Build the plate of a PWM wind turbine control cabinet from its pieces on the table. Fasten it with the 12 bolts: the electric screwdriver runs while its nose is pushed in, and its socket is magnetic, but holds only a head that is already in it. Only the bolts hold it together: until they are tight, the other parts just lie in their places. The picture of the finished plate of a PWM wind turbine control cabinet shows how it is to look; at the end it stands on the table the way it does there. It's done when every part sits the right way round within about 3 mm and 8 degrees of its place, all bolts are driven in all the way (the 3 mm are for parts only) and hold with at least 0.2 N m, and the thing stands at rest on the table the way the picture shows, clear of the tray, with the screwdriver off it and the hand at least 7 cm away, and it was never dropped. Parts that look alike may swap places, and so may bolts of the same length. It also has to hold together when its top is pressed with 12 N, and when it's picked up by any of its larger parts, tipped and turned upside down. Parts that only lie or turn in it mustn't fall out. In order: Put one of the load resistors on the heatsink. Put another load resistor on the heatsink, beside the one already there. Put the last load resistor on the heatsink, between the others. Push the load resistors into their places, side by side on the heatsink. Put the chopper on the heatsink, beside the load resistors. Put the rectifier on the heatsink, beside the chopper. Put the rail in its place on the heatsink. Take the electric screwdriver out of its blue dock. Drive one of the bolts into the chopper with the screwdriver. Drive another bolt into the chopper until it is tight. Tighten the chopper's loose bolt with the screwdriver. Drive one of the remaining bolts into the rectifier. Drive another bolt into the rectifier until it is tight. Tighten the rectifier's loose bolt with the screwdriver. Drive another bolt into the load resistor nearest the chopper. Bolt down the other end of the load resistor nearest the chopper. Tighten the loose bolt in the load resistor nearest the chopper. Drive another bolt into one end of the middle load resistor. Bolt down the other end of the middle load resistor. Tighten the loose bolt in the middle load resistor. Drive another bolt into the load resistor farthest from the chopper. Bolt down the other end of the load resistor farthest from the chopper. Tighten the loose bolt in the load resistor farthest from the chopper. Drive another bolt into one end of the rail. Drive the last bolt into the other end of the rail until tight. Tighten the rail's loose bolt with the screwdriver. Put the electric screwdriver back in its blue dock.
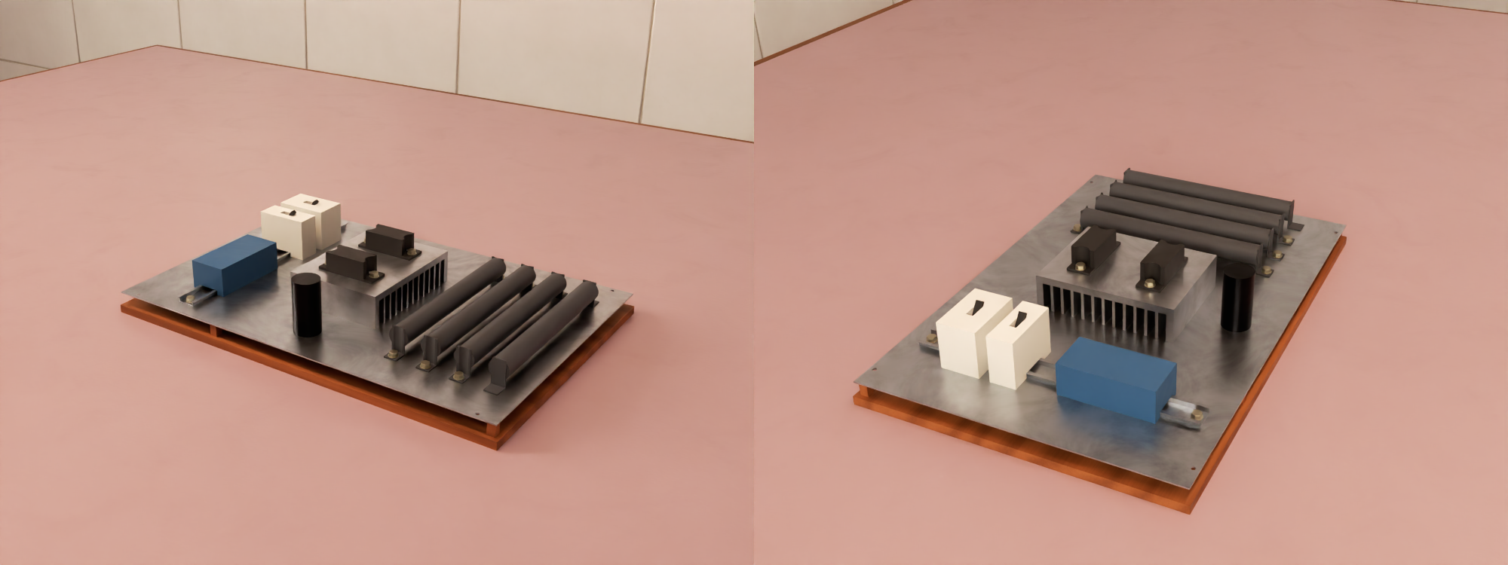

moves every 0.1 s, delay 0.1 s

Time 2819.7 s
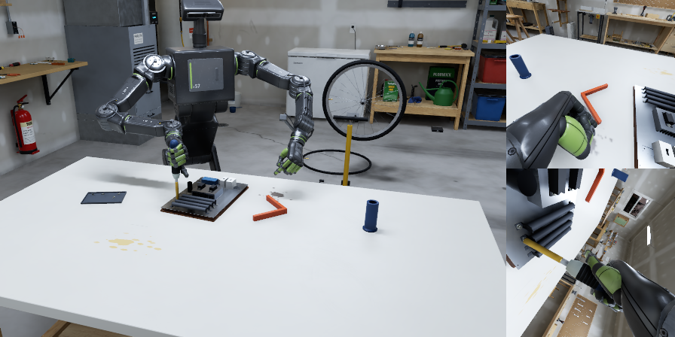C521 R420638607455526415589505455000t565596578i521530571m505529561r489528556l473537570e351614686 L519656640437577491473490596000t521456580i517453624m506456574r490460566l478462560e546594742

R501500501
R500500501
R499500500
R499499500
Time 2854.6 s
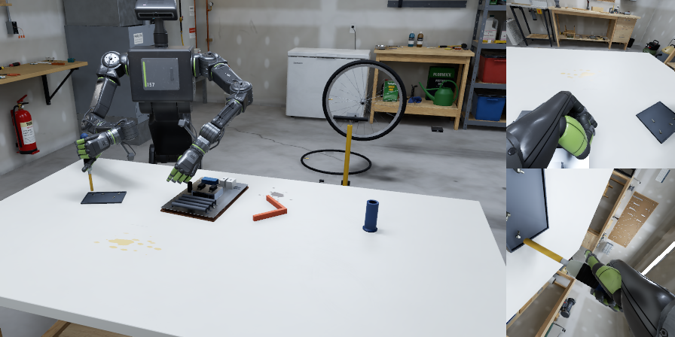C521 R329639640404526504497505400000t565596578i521530571m505529561r489528556l473537570e324631714 L421656622438577514510490599000t521456580i517453624m506456574r490460566l478462560e483594706

R500504501
R500503501
R500502501
R500501501
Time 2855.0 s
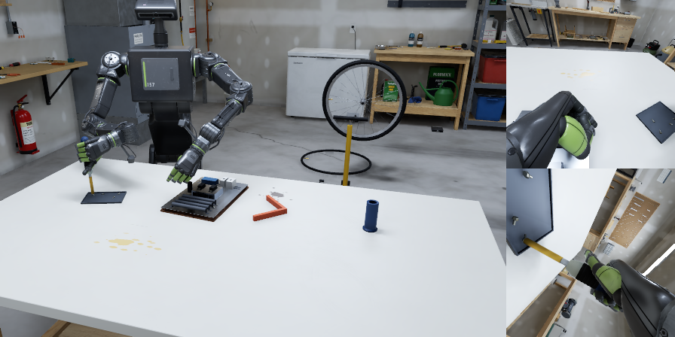C521 R329642640404527504497506400000t565596578i521530571m505529561r489528556l473537570e324632715 L421656622438577514510490599000t521456580i517453624m506456574r490460566l478462560e483594706

hold
hold
R502500500500499500500
R504500499500498500500
R509500495500496500500
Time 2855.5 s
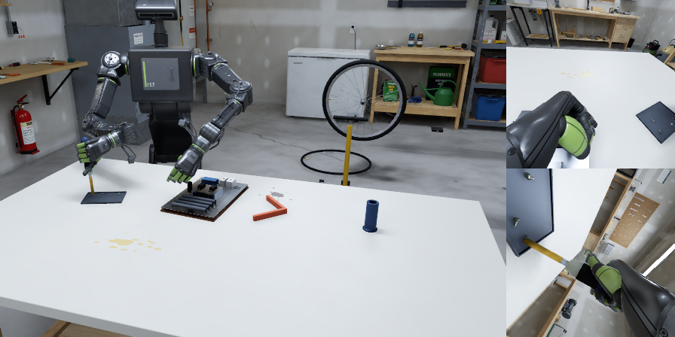C521 R330642640404527504497505400000t565596578i521530571m505529561r489528556l473537570e325632715 L421656622438577514510490599000t521456580i517453624m506456574r490460566l478462560e483594706

R513500491500494500500
R516500489500493500500
R518500489500492500500
R519500489500492500500
